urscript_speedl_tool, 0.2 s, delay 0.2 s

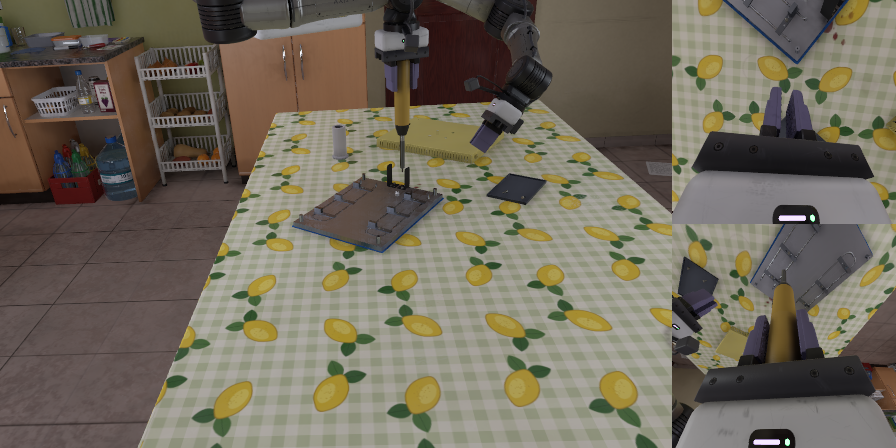R 118 268 1105, 1 100 1, -97 1 -26, 31. L 304 434 1176, -59 80 -12, 6 20 98, 11. Base. Camera 571, -3 47 88, 100 6 0

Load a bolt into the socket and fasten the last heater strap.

speedl(in_tool([-0.056, 0.207, 0.082, 0.00, 0.00, 0.00]), a=5) # right
rq_move(255) # right
speedl(in_tool([-0.012, 0.126, -0.070, -0.53, -0.83, 0.67]), a=5) # left
rq_move(226) # left
set_base([0.000, 0.000, 0.00])
